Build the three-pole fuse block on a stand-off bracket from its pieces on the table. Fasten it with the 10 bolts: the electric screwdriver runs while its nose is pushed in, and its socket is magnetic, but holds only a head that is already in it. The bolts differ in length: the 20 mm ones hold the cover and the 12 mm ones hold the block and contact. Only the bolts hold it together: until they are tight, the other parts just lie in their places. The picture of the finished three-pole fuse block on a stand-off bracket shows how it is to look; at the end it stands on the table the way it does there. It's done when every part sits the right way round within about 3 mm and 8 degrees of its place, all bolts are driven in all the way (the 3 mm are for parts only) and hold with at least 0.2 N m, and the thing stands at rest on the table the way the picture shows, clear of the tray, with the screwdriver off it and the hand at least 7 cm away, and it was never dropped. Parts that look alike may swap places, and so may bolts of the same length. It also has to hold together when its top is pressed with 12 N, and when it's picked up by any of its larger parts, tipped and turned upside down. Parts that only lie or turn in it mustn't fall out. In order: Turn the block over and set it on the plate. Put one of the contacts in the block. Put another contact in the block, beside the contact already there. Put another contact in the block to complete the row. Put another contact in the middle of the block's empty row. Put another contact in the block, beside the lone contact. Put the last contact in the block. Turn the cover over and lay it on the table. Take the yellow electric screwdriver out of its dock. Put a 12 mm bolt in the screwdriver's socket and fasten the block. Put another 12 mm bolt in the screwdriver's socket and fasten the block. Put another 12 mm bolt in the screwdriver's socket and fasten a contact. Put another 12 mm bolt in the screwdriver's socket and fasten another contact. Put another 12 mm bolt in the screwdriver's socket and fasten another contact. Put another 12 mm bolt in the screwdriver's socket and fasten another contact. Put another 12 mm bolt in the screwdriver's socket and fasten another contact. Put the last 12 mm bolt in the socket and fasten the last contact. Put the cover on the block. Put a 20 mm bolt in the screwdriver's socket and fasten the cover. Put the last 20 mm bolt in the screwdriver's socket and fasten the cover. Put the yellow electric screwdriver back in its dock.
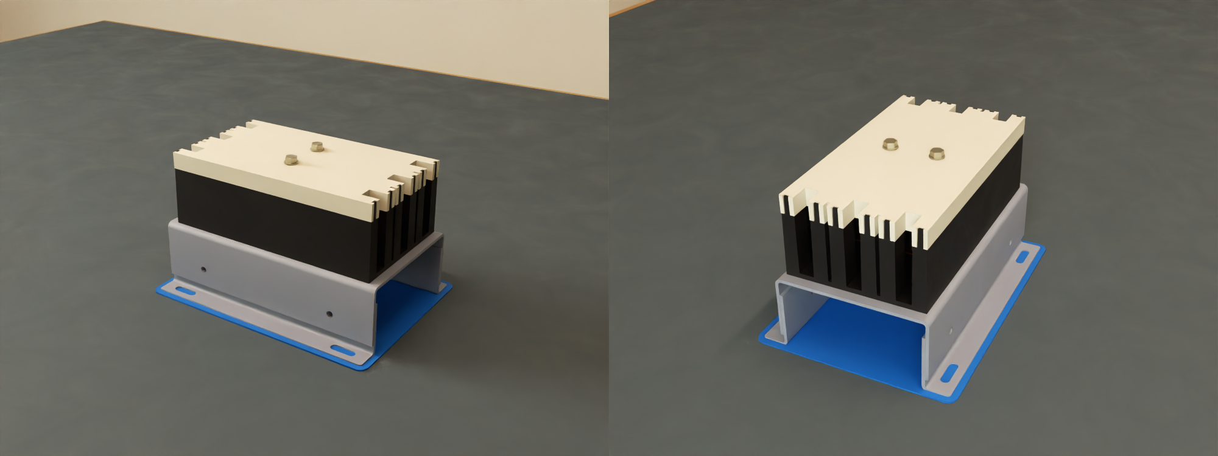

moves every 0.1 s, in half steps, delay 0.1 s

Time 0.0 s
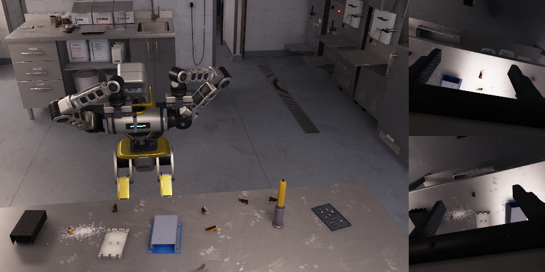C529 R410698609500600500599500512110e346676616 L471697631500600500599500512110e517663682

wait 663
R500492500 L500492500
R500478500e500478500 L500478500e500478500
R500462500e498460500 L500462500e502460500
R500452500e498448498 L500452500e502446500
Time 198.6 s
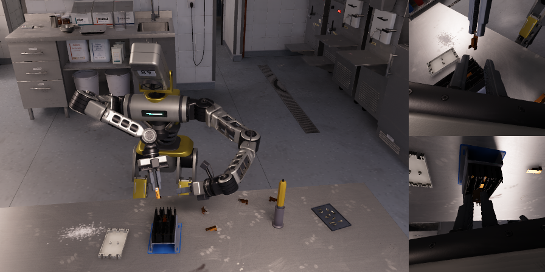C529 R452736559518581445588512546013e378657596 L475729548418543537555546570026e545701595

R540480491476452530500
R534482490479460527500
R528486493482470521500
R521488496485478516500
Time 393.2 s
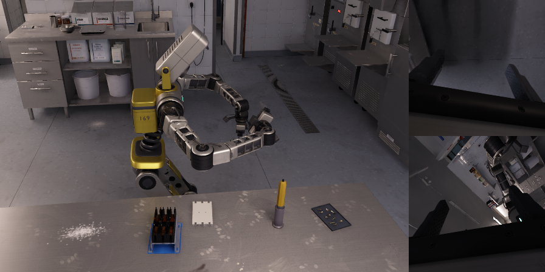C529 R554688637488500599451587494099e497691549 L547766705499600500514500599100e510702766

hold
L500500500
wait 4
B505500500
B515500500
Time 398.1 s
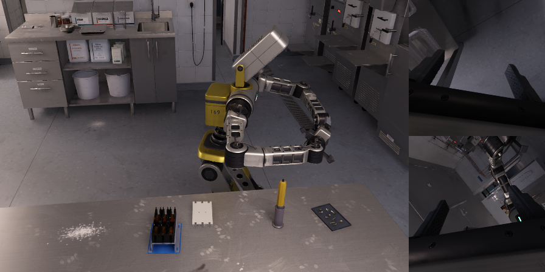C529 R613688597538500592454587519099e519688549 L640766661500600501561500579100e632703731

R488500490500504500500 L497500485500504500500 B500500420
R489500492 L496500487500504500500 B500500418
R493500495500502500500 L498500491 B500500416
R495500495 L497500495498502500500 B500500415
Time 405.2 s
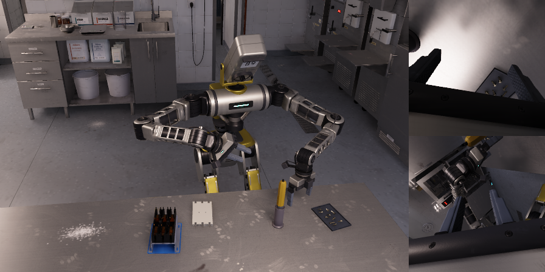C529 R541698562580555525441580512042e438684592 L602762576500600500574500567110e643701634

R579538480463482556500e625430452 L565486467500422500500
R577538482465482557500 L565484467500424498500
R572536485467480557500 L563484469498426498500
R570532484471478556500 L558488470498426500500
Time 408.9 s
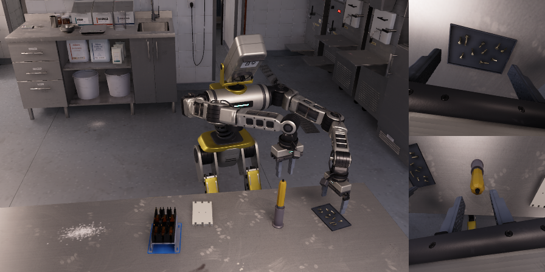C529 R575713553500600500408500462042e512665587 L631756561500600500464500593110e642698632

R498532500498498500500
R496560497
R496576497
R500578498500498498500
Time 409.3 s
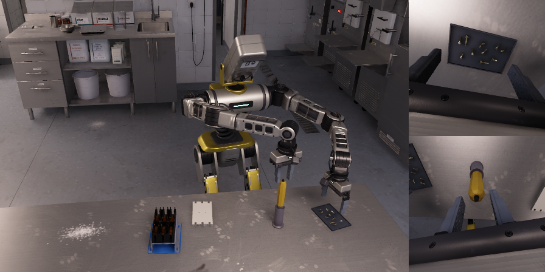C529 R575724553500600500408500461042e510669585 L631756561500600500464500593110e642698632

R502570500
R502556500
R502540500
R500526498
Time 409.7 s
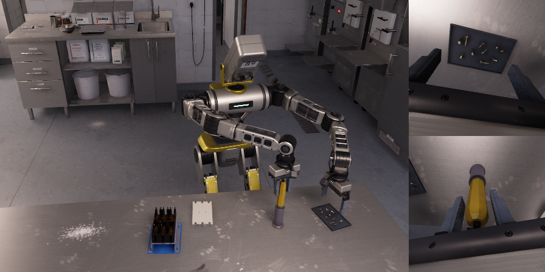C529 R575737553501600500408501460042e510675584 L631756561500600500464500593110e642698632

R500514498
hold
hold
R500498500500500500460
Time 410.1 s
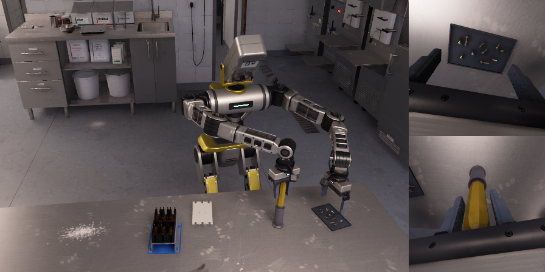C529 R575739553501600500408501460042e510676584 L631756561500600500464500593110e642698632

R500498500500500500460
R500500500500500500472
hold
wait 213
R500492500 L500502502500494500460
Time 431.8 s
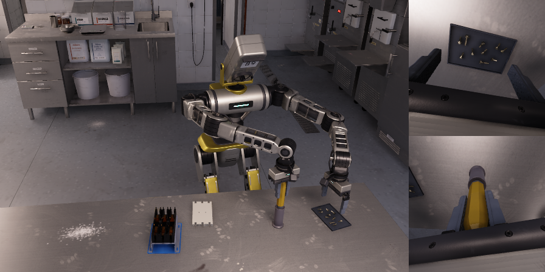C529 R575738553501600500408500460028e510676584 L631756561500600500464500593110e642698632

R500472502 L500508510500478500460
R500446502 L501514518500462500460
R498424500 L501518527500446500460
R496416499 L503520529500434500460
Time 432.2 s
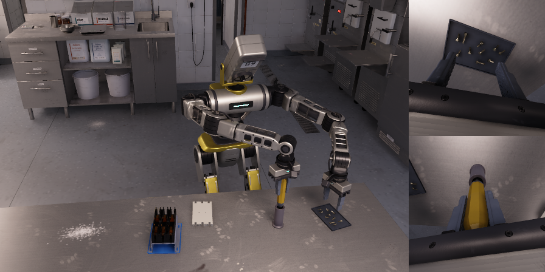C529 R575731553501600500408501460028e509672584 L631758564500600500446500584052e644699635

R498418500 L502524531500430500472
R500428500 L500524531498430500500
R502438500 L500524533498430500500
R502450502 L500522533500432500500
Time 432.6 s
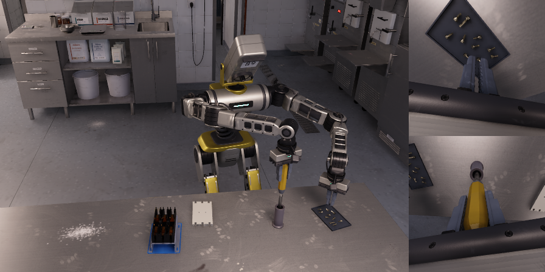C529 R575715553501600500408501460028e511665587 L631763570500600499412501547007e648702641

R502460500 L501520529500436500500
R502472500 L502518525500442500500
R500484500 L502518523500450502500
L501514518500460500500
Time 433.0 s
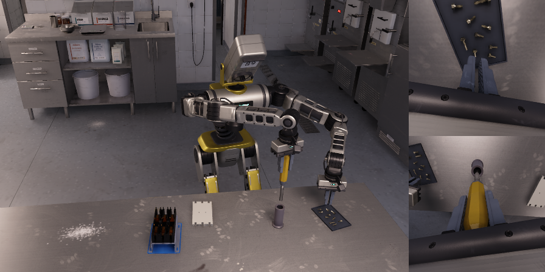C529 R575707553501600500408501460028e512662588 L631767576500600500400500503007e651705646

L499510514500470500500
L501506508500478500500
L501504504
hold
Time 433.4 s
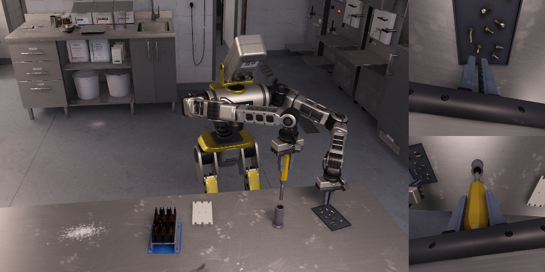C529 R575707553501600500408501460028e512662588 L632769579500600499402500482007e652705648

L498500502500500500500
hold
L500500500
hold
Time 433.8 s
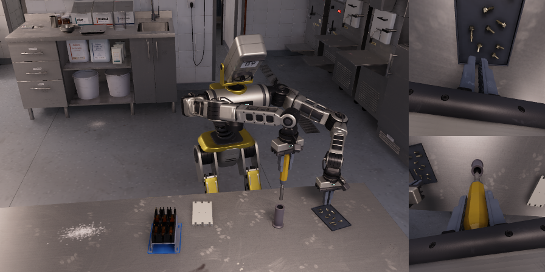C529 R575707553501600500408501460028e512662588 L631769579500600499402500482007e652705648

hold
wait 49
R493496503500508500500 L500504498500498500500
R472486507500526500500 L501520492502492500500
R449476511500546500500 L500530488502490500500
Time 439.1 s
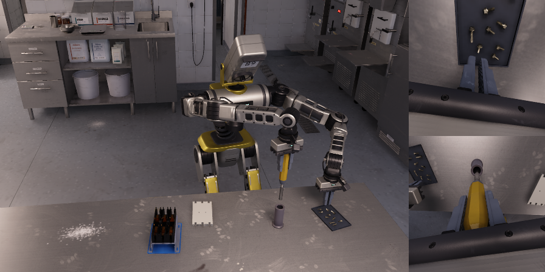C529 R573706554501600499405501468028e509661587 L632771578500600500402500479007e651706647

R429468511500564500500 L500528490500492500500
R420462516502574500500e415458497 L501520496
R422462516502574500500 L502514500
R430464516502568502500 L502508500
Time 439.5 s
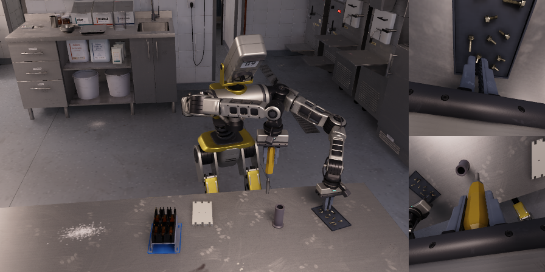C529 R559700556501600499401501512028e495655586 L632775577500600500403500476007e649708646

R440470515502556502500
R453476512500544502500 L500504500500500500493
R468484508500532500500
R481488505500522500500
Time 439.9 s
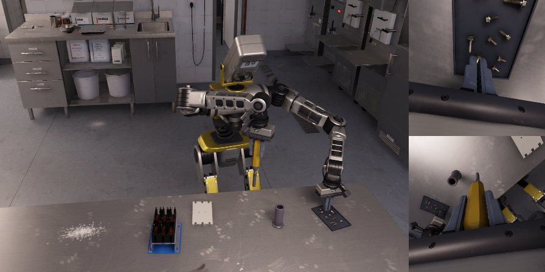C529 R547694559500600499414500550028e481649588 L632776577500600500403500476003e649708646

R487492502500514500500
R494494501500508500500
hold
hold
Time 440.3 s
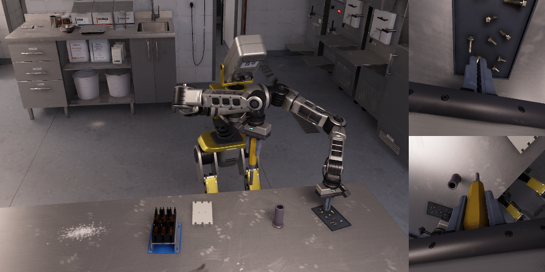C529 R545693560500600499417500556028e479648588 L632776577500600500403500476003e649708646

R500498500
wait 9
R500508500 L496486499500502502500
R500520500 L490460498499504506500
R500524500 L469436492494516513500
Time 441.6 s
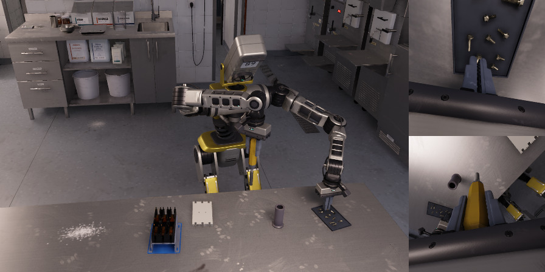C529 R545695560500600499417501556028e479649588 L631774577499600500403499477003e649708646

R498518502 L439428487489532524500
R498510502 L420430483484542534500
L412436482479546539500
L406442481472548540500
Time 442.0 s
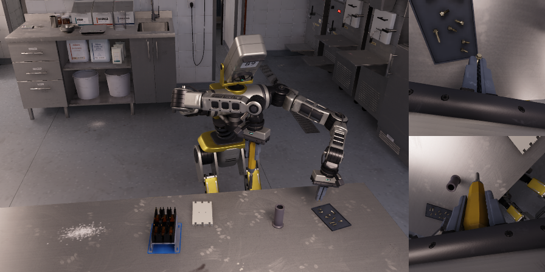C529 R544698560500600499417501556028e478650587 L618759574479598493402479502003e651705646

L398448477468550539500
L395454477463550538500e491516494
L390458478456548539500
L390460478452546540500
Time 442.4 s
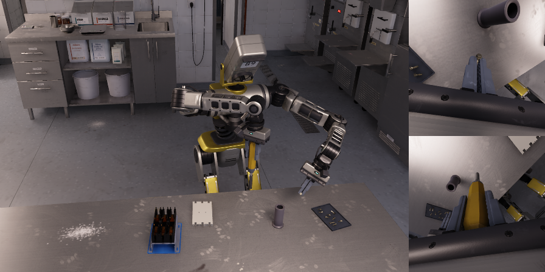C529 R544698560500600499417500556028e478650587 L596748569448584483420459544003e650707646

L390462478448544537500
L389468475442540536500
L387474475439534535500
L392486478439530535500
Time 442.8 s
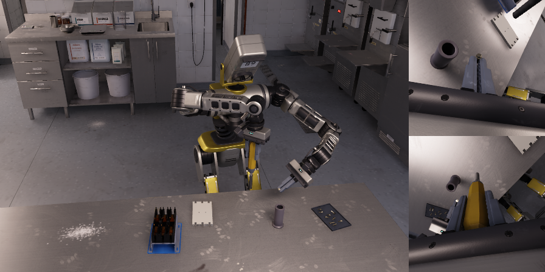C529 R545698560500600499417500556028e478650587 L569740563419553475454470583003e642720643

L400496480439524532500
L414506482449516525500
L428510485460510519500
L445510488475506512500
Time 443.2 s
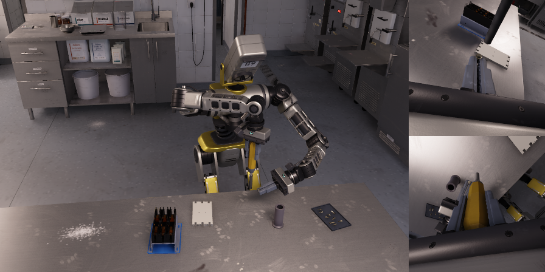C529 R545698560500600499417500556028e478650587 L550740560408526472470496595003e629733641

L459510488
L475506491
L485504495
L492502499
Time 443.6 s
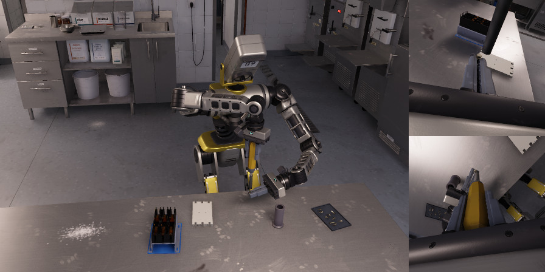C529 R545698560500600499417500556028e478650587 L543742558407523471471500596003e624735639

hold
hold
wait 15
R498500498
R494506491
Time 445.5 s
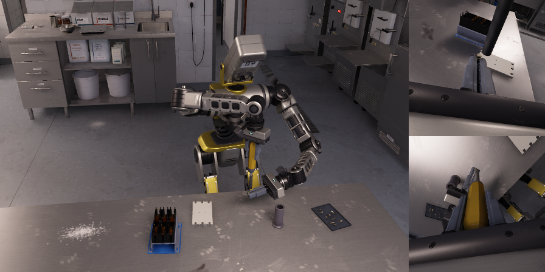C529 R545698560500600499417500556028e478650587 L543742558407523471471500596003e623735639

R490510486
R494510491
R497508495
R498508500
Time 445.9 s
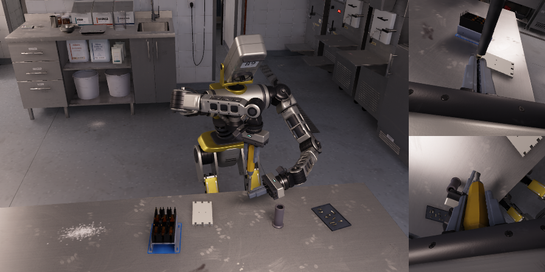C529 R543700558500600499417500556028e477651587 L543742558407523471471500596003e623735639

R498506500500504500500
R500504500500512500500
R500502500500522502500
R500502502500530502500
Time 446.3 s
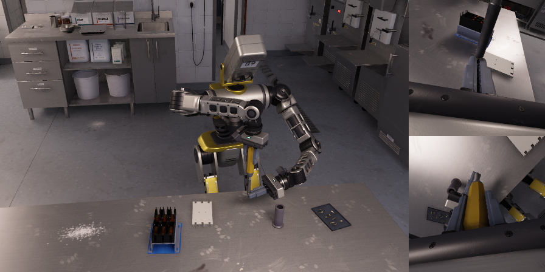C529 R543702558500600500421501561028e477652587 L543742558407524472471500596003e623735639

R500500502500536500500
R498500502500540500500
R500500500500540500500
R500502500502538500500
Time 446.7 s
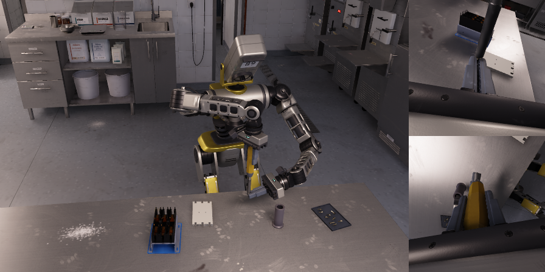C529 R543702558500600499437501578028e477651587 L543742558407524472471500596002e624735639

R500502500502538500500
R500502502500540500500
R500500502500540502500
R500500500500538502500
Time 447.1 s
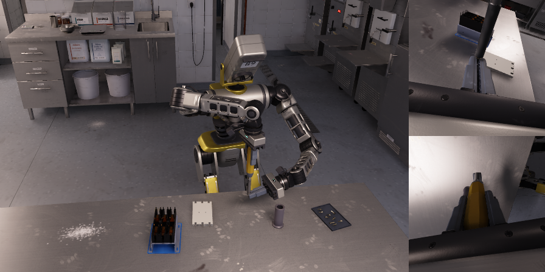C529 R543702558500600500463500593028e477649588 L543742558407524472471500596003e624735639

R500502500500538500500
R500502500500538500500e503488507
R500500502500538500500
R500500502500540500500
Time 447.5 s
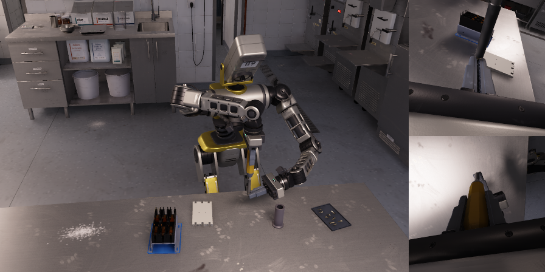C529 R543702558500600500495500600028e478647589 L543742558407524472471500596002e623735639

hold
R500502500500494500500
R500502500500470500500
R500500500500460500500
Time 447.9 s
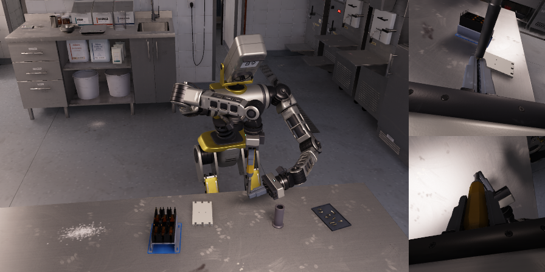C529 R543702558500600500505500600028e478647589 L543742558407524471471500596002e623735639

R500500500500460500500
R500500500500460500500
R500502500500468500500
R500502500500484500500
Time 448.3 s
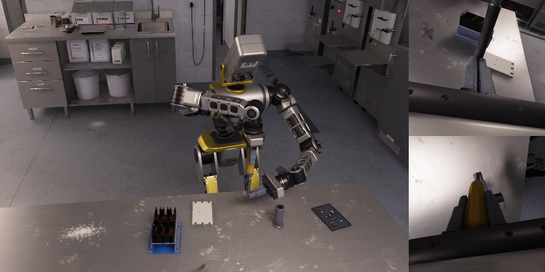C529 R543702558500600500473500596028e477648588 L543742558407524471471500596002e623735639

hold
hold
hold
hold
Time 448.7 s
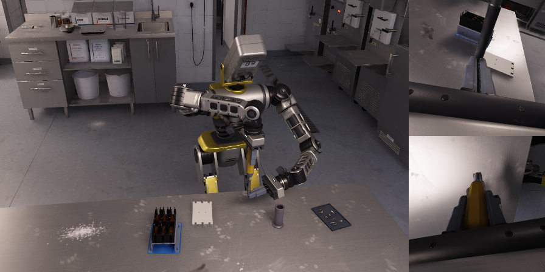C529 R543702558500600500470500595028e477649588 L543742558407524472471500596002e623735639

hold
hold
hold
hold
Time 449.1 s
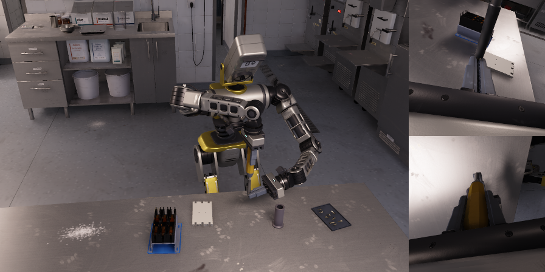C529 R543702558500600500470500595028e477649588 L543742558407524472471500596002e623735639

hold
R500500500
R500494500
R500490500
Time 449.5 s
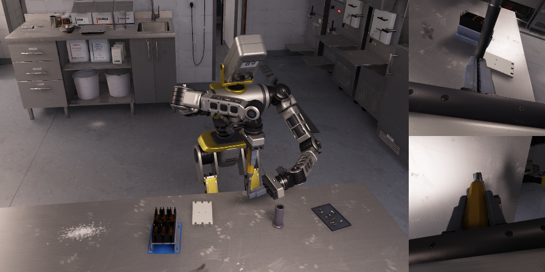C529 R543702558500600500470500595028e477649588 L543742558407523472471500596002e623735639

hold
R502496502
R502500500
R500504500500498500500
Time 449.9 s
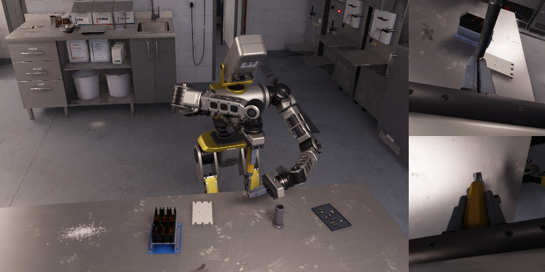C529 R543701558500600500470500595028e478648588 L543741558407523471471500596002e623735639

R500504500500492500500
R500504500500484500500
R500502500500474500500
R500500500500466500500
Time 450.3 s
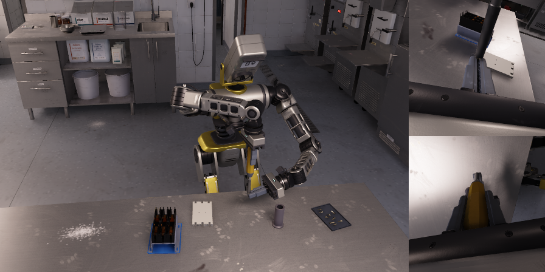C529 R543702558500600500462500592028e477649588 L543742558407523471471500596002e623735639

R500500500500462500500
R500498500500460500500
R500498500502460500500
R500498500502462500500
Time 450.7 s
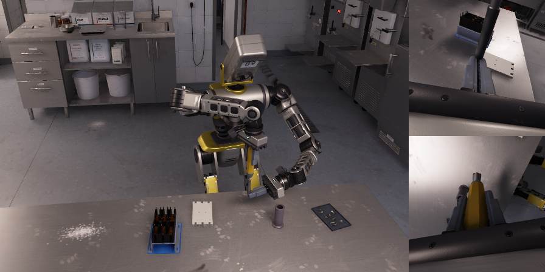C529 R543702558500600499437500578028e477651587 L543742558407523471471500596003e623735639

R500498502500462500500
R500498502500460500500
R500498500502460500500
R500498500502462500500
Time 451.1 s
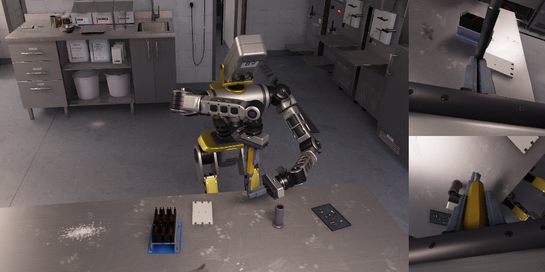C529 R543702558500600499417500556028e477653586 L543742558407523471471500596003e623735639

R500498500500462500500
R500498502500460500500
R500498500502460500500
R500498500502466500500
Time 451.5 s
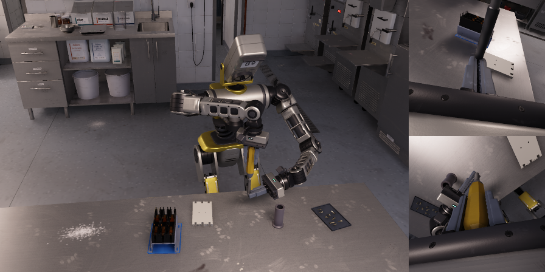C529 R543702558500600499405500530028e477654585 L543742558407523471471500596003e623735639

R500498500500492500500
R500498502500520500500
R500498502500536502500e501488506
R500498502500540502500
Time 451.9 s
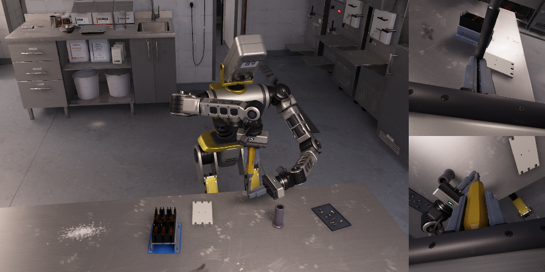C529 R543702557500600500405500530028e477653586 L543742558407523472471500596003e623735639

R498498502500540500500
R498498500502538500500
R498498500502524500500
hold
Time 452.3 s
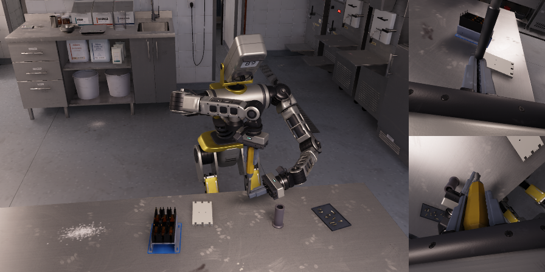C529 R543702557500600500417500555028e477652586 L543742558407523472471500596003e623735639

R500498502500502502500
hold
hold
hold
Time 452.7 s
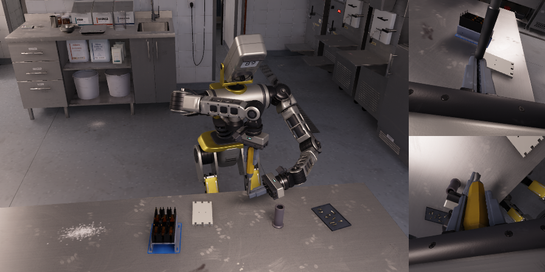C529 R543702558500600499417500556028e477652586 L543742558407523472471500596003e623735639

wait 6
L500500500500500500514
L500500500500500500512
hold
hold
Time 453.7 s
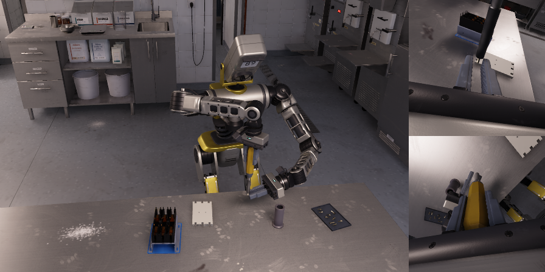C529 R543702558499600500418499557028e477652586 L543742558407523472471500596015e623735639

hold
hold
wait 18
R498494500 L506498501
R487480494 L529494507502500498500
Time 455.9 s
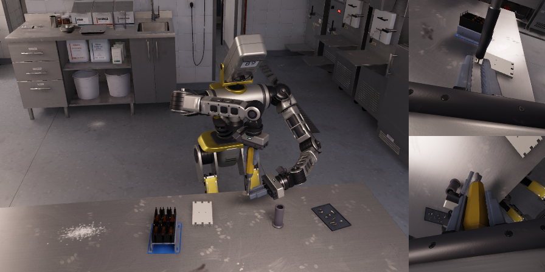C529 R543702558499600500417500556028e477652586 L543742558407523472471500596015e624735639

R470472486500500498500 L555490512511496498493
R444484475 L572486507536488494500
R421502467 L575486502560482493500
R410510461 L574492497571476491500
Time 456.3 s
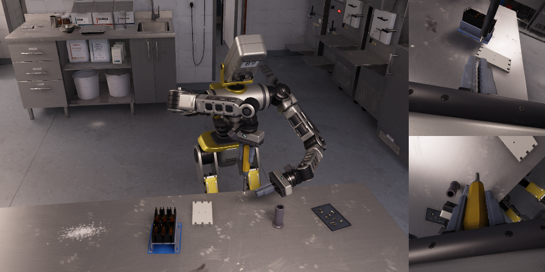C529 R534699554500600500417500556028e468653587 L555739559409531471465484592006e634728641

R410508459 L572498497573470489500
R410506459e449512513 L570504497571466489500
R410508459 L568508496569462488500
R412506459 L570512497565460488500
